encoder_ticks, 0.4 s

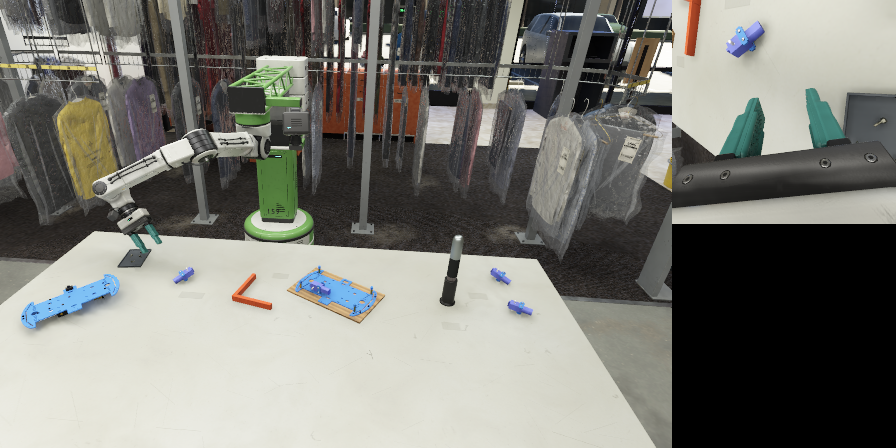R joints 11 108 124 71 -90 -96 92, 832 -252 76, 33 59 -74, 32 -80 -50, 46. Torso joints 248. Base. Camera 2008 454 810, -88 -5 -46, -7 100 2
2171,3282,3460,2858,1025,957,3099,46,248,0,0,2048

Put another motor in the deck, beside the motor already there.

2097,3291,3481,2933,1152,944,2885,46,247,0,0,2048
